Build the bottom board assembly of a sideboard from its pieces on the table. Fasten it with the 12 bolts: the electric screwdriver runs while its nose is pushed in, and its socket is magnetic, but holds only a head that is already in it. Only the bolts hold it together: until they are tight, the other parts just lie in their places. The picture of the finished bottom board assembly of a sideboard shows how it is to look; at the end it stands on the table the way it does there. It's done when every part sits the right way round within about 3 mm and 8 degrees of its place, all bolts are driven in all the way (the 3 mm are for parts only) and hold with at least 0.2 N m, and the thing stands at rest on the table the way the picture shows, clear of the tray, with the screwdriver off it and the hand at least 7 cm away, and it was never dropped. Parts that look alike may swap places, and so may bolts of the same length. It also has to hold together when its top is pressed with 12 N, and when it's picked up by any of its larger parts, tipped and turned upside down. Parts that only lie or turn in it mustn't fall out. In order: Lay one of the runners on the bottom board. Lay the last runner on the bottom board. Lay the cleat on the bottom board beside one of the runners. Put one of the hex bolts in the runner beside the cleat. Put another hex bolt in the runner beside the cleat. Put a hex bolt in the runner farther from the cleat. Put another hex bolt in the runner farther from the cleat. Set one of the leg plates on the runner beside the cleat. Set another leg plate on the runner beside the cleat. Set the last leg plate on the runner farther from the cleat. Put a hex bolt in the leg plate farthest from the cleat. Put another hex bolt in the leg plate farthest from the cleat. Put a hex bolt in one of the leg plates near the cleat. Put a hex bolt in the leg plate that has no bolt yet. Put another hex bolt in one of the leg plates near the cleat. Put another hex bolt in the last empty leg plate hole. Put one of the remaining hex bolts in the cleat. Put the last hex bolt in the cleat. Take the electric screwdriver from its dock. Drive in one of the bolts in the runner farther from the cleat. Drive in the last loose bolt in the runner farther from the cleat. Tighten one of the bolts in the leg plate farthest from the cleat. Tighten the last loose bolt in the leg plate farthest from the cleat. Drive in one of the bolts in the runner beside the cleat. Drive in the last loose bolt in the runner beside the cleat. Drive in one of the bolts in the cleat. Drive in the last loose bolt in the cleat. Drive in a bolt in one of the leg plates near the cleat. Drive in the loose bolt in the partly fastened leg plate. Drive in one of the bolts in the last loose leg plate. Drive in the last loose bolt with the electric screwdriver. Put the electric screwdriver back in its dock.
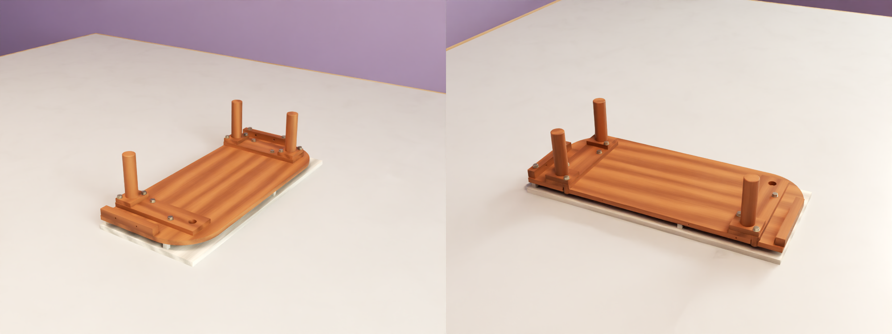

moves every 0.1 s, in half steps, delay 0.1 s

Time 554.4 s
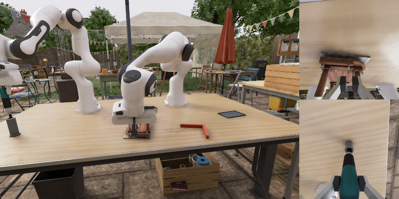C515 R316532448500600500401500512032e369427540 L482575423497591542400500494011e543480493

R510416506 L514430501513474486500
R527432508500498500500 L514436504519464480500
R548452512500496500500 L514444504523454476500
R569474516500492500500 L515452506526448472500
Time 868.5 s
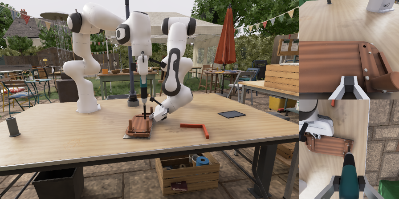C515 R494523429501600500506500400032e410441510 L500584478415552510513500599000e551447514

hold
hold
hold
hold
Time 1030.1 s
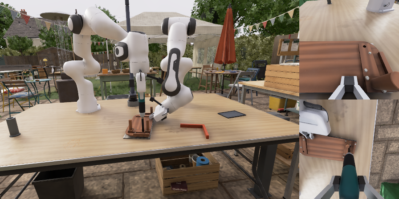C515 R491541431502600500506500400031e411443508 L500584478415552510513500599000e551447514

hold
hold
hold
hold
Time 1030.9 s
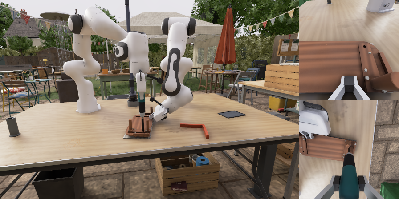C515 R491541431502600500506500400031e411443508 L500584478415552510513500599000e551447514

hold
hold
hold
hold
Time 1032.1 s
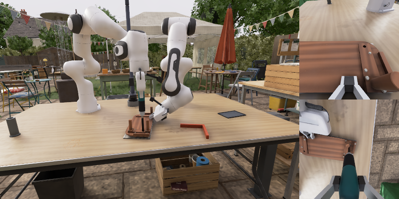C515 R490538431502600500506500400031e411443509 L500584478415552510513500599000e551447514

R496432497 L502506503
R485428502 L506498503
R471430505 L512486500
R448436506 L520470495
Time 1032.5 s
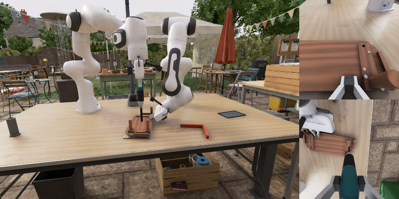C515 R488525431502600500506500400031e408439512 L501584478416553511512500599000e551447514

R429450508 L530456492499500498500
R414462507 L541450491498500492500
R408470508 L547446485496502489500
R406478509 L555444480494504481500
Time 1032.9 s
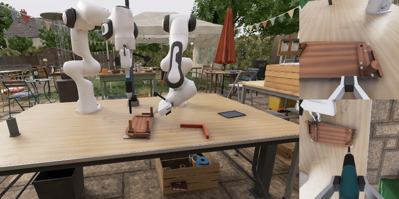C515 R473515433502600500506500400031e400433521 L508575477418556510512501599000e554441522

R405482510 L563446474490506474500
R400484510 L565448473489508467500
R398484511 L566450474488508463500
R397484512 L569448472487508461500
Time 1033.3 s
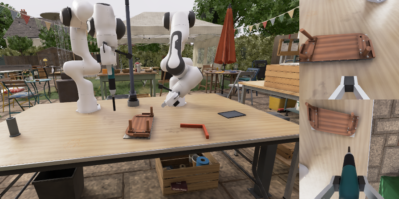C515 R453512435502600500506500400031e391429531 L521564472430571509517505598000e556433536

R397486512500502500500 L573446471487508461500
R397486512500504500500 L575444470487510461500
R397488512502508499500 L573444471489510460500
R397490512502516499500 L569446468489510460500
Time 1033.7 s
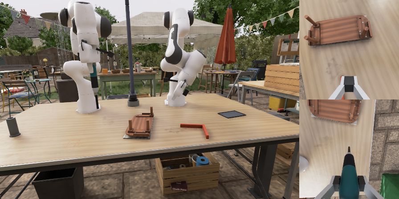C515 R432509437503600500504500400031e383427542 L536553466452588506525507597000e557429549

R398494511503524496500 L568448466492510461500
R399496508503532496500 L568446466492510461500
R398498507503540494500 L572444469492510461500
R399498508503548494500 L568446471492510465500
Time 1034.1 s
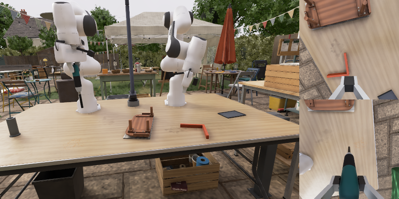C515 R410509439506600500485501401031e378426551 L551541459478598502533505594000e558427557

R401496507502550495500 L565450473494508469500
R400496506500550496500 L553460480496506477500
R396496508500552496500 L540468482498504485500
R396494510501552497500 L524480489500502491500
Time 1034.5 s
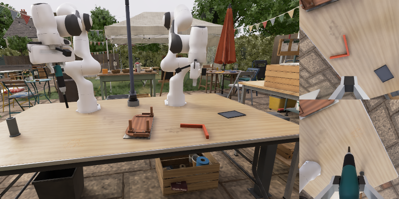C515 R389508441511599498451504413031e376427557 L563532455497600500539502592000e559427561

R397494512500552500500 L512490493
R397496509499552503500 L503496498
R396500508501552502500
R399500508501552502500
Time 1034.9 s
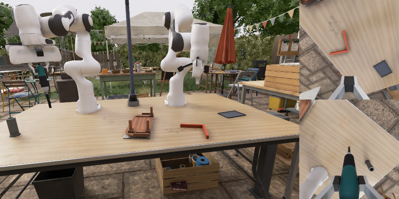C515 R368508443510599494421504438031e376428562 L565529453500600499539501592000e559427561

R398500511502552503500
R397500509503554505500
R396502508506554506500
R395504509507554505500
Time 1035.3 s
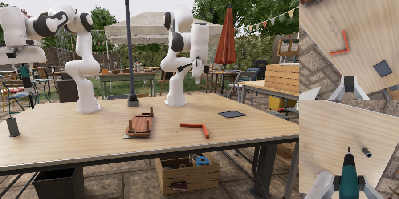C515 R347508445505600493404503473031e377428561 L565529453500600499539501592000e559427561

R396508510507550505500
R400512510506540503500
R409516510505528504500
R427522509502518503500
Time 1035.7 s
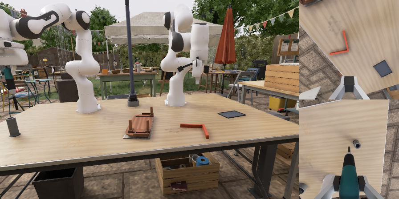C515 R325510447501600497400501506031e376427553 L565529453500600499539501592000e559427561

R448530506501508502500
R470540503
R487548501
R495552498
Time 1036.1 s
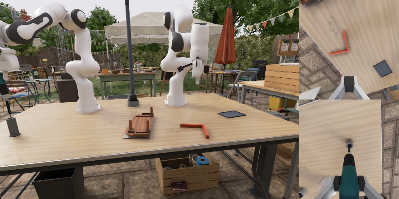C515 R316517448500600498401500512031e373427547 L565529453500600499539501592000e559427561

R499556498
R501556497
R502554499
R500550500
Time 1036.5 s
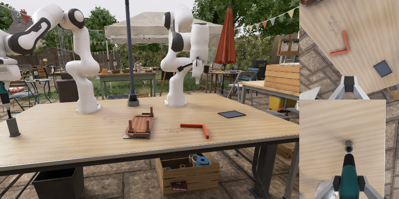C515 R315529448500600498401500512031e372427541 L565530453500600499539501592000e559427561

R501548502
R500544500
R501540502
R501534502
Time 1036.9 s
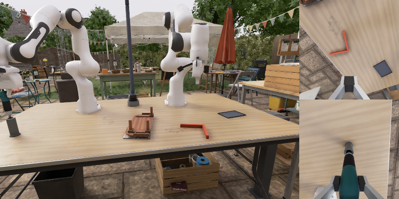C515 R315539448500600498401500511031e370428535 L565529453500600499539501592000e559427561

R503524501
R502516499
R500508500
R498504501
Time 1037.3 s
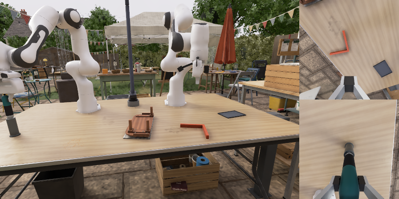C515 R315545448500600498401500511031e369429532 L565530453500600499539501592000e559427561

R498502501500502500500
hold
R500500500
hold
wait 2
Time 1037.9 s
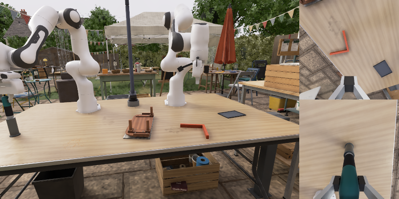C515 R315545448500600498401500512031e369429531 L565530453500600499539501592000e559427561

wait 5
R500500500501500502529
hold
hold
hold
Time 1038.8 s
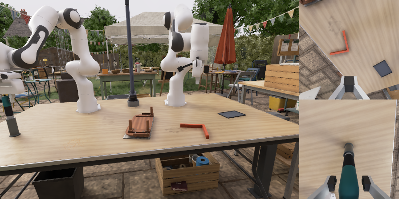C515 R315545448499600498401500512055e369429531 L565530453500600499539501592000e559427561

R500500500
R500498500
R500492500
R500480500
R500468500
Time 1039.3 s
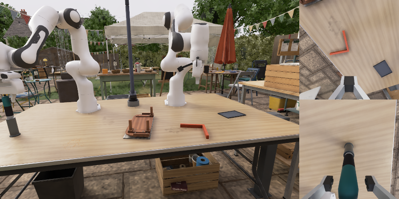C515 R315545448499600498401500512060e369429531 L565530453500600499539501592000e559427561

R500454500
R500448500
R499452498
R500464500
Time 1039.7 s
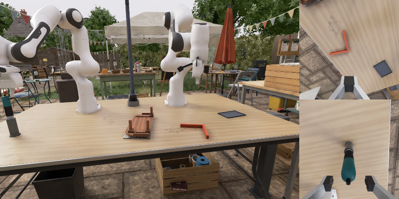C515 R315536448499600498401499512060e371427537 L565530453500600499539501592000e559427561

R500478500
R502486499
hold
hold
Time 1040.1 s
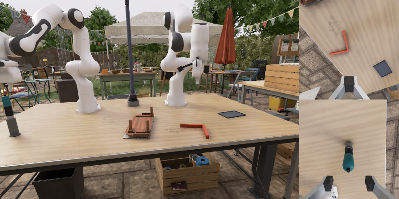C515 R315531448499600498401500512060e372427540 L565530453500600499539501592000e559427561

hold
hold
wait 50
L500500500500500500540
L500500500500500500540
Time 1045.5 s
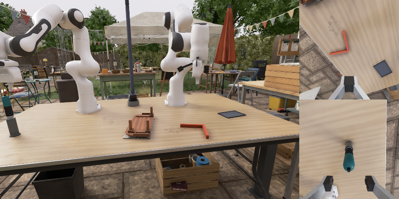C515 R316530448499600498401500512060e372427540 L565530453500600499539501592000e559427561

L500500500500500500540
L500500500500500500540
L500500500500500500528
hold
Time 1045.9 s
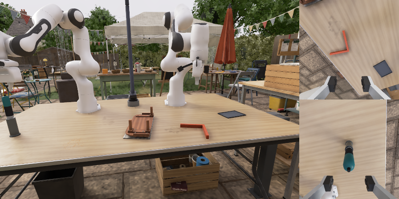C515 R316530448499600498401500512060e372427540 L565530453500600499539501592054e559427561

hold
hold
hold
hold
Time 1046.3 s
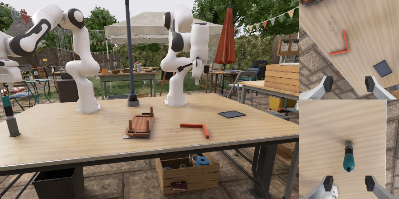C515 R316530448499600498401500512060e372427540 L565530453500600499539501592060e559427561

hold
hold
hold
hold
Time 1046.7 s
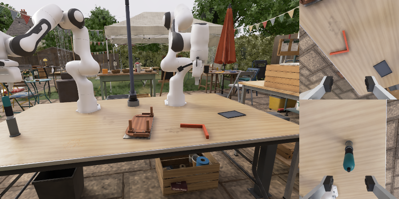C515 R316530448499600498401500512060e372427540 L565530453500600499539501592060e559427561

done
